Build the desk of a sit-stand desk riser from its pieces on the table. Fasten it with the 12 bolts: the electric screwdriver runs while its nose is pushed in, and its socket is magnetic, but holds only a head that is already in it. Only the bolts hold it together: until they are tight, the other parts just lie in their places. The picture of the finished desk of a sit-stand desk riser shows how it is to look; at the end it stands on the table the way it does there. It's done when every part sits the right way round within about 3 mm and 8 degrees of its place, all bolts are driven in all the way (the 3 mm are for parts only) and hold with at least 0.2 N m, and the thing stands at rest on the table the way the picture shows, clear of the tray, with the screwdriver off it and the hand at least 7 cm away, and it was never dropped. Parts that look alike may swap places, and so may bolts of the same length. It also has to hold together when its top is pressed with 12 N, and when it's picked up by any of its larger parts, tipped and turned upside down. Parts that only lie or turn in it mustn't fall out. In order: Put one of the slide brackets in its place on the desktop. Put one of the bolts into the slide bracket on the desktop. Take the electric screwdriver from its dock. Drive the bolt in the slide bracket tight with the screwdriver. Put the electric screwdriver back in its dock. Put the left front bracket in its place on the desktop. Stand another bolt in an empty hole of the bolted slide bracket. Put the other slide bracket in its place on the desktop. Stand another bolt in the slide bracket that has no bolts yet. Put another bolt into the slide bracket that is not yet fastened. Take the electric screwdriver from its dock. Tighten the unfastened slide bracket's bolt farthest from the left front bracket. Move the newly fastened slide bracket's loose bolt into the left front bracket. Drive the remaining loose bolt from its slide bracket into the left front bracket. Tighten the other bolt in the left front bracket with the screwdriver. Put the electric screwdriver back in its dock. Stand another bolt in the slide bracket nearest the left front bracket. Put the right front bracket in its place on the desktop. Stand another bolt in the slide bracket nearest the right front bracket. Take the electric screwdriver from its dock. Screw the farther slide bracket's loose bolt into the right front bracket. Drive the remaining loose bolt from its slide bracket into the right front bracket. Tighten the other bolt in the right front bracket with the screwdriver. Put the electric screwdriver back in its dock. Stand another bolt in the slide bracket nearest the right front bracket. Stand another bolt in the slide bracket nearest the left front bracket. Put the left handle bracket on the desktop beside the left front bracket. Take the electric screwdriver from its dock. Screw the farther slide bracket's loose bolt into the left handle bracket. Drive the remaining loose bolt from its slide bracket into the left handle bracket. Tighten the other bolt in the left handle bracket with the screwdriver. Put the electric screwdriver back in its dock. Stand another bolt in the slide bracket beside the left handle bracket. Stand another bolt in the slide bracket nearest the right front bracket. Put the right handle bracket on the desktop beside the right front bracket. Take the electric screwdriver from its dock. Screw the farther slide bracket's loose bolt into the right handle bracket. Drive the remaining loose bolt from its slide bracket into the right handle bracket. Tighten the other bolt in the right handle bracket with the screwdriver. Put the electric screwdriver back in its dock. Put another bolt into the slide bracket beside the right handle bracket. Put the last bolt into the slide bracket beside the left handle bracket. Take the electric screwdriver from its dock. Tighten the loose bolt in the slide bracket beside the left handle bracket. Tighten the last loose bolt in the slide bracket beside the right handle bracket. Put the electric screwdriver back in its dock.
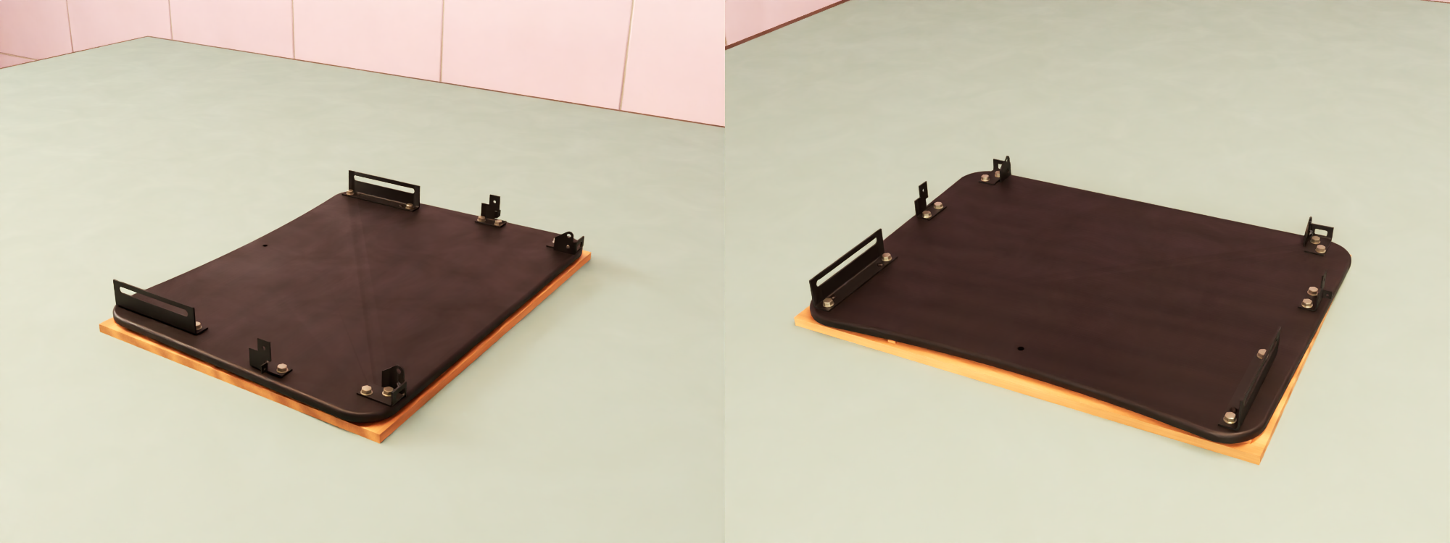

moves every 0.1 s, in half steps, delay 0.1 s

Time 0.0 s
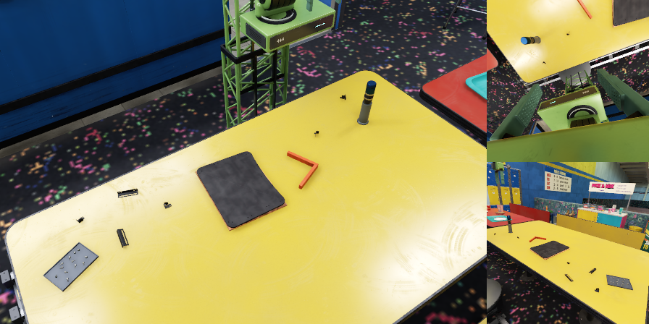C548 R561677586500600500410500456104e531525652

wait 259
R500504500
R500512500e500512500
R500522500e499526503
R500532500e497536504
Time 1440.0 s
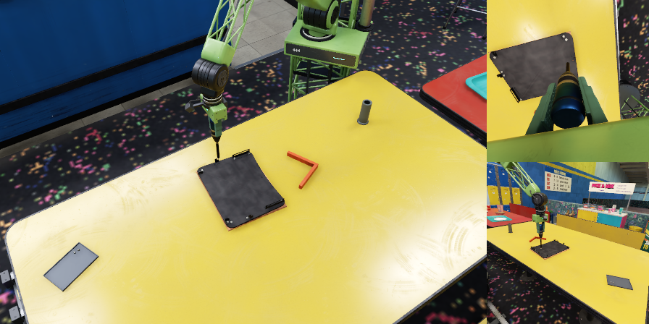C548 R466760518499600499454501589036e515624595

R491514509
R496504502
hold
hold
hold
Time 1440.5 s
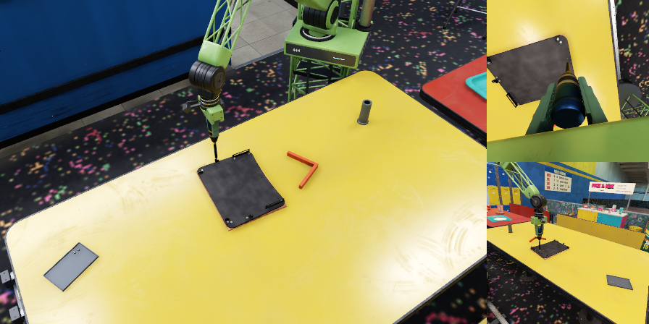C548 R465763520500600499456500590036e512626595

hold
hold
hold
hold
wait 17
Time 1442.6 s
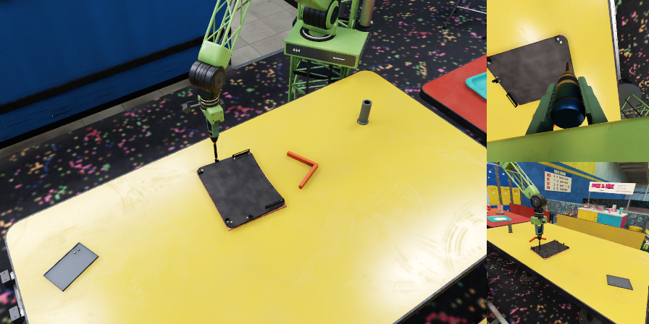C548 R465763520500600499455500590036e512626595

hold
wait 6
R501498502
R506502504
R509506505
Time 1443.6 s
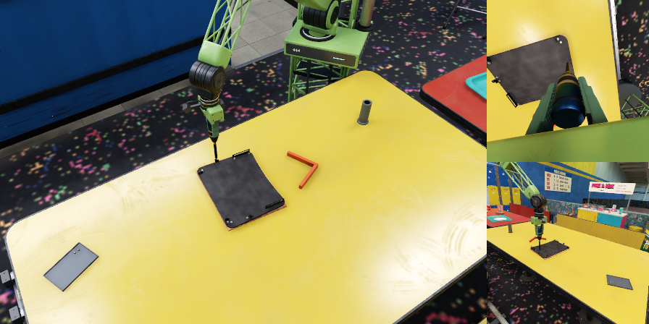C548 R465763520500600499455500590036e512626595

R509510505
R506512504
R504512503
R501514502
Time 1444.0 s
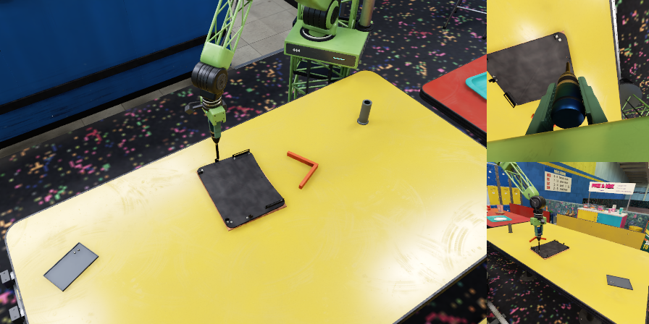C548 R466765521499600499455500590036e512626595

R501514502
R501512502
R501508502
hold
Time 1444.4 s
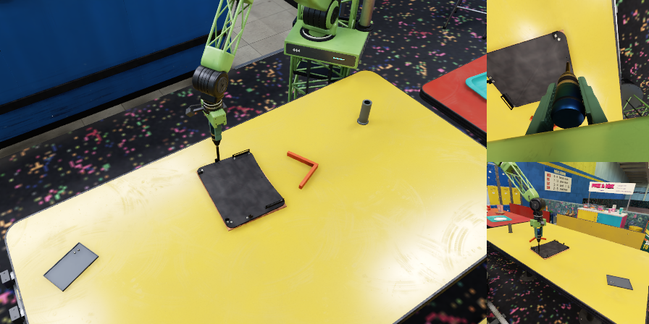C548 R467769522499600499455500590036e512627594

hold
R498498501
hold
R497500499
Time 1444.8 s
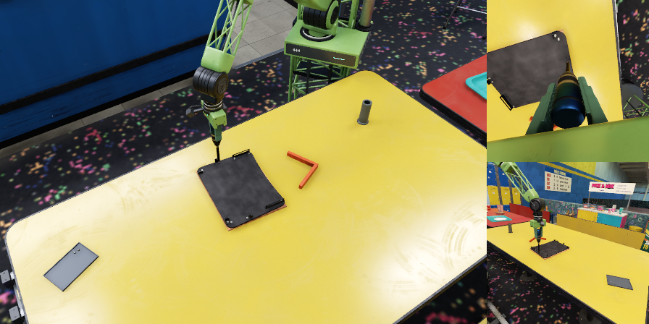C548 R466769522499600499455500590036e512627594

hold
R498498496
R501498497
hold
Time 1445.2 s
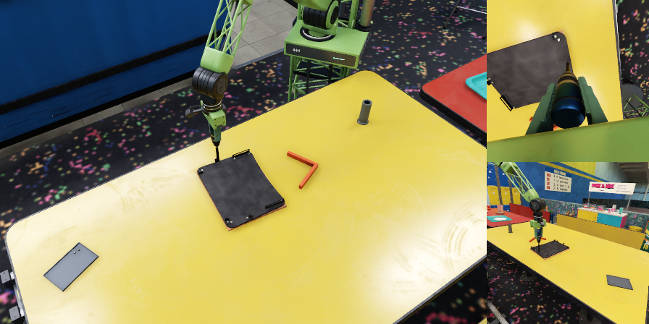C548 R466769521500600499455500590036e511628593

R504498500
R505498502
R502498504
hold
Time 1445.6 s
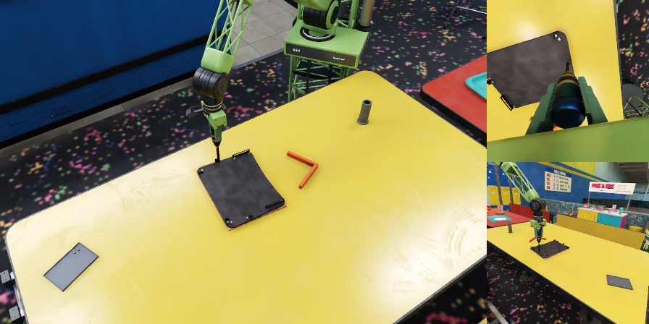C548 R467769521499600499455500590036e512628593

hold
R498498501
R496498500
hold
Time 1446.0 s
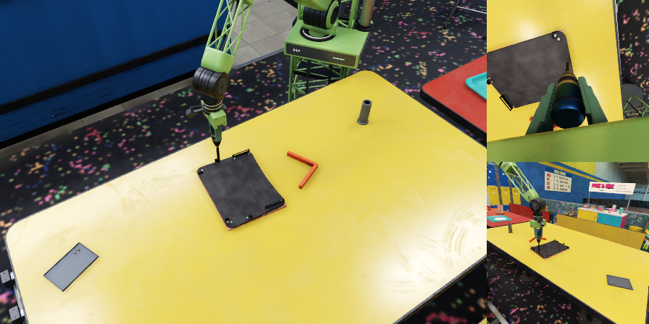C548 R466769522500600499455500590036e512628593

R499498498
R501498497
hold
R504500500
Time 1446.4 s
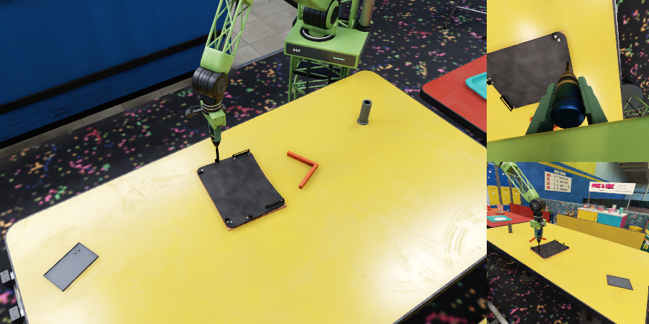C548 R466769521500600499455500590036e511628593

hold
R501498502
R499498503
R499498503
